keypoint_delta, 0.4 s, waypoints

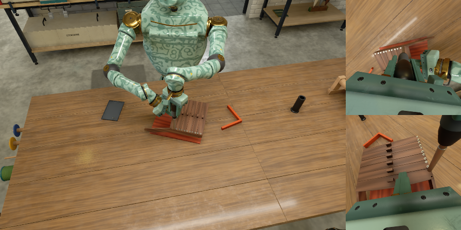R 14 975 813, 74 64 -19, -24 0 -97, 0. L 9 855 742, -1 100 -2, -76 0 65, 34. Base. Camera 1068, 0 77 64, 100 0 0

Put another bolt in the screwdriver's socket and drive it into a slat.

R500500499501500505499500497 L500507499527500480475500525 B500500500
